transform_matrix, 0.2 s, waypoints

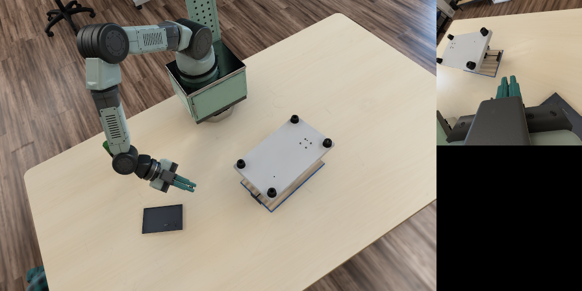R 396 -280 175, 50 58 -64, 55 -79 -29, 6. Camera 894 -322 1084, -53 18 -83, 49 86 -13
matrix: 0.673 0.548 0.497 0.396 0.212 -0.786 0.581 -0.280 0.709 -0.286 -0.645 0.175; gripper: 0.006

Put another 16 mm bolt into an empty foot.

matrix: 0.574 0.653 0.494 0.400 0.206 -0.699 0.684 -0.252 0.792 -0.291 -0.536 0.195; gripper: 0.000
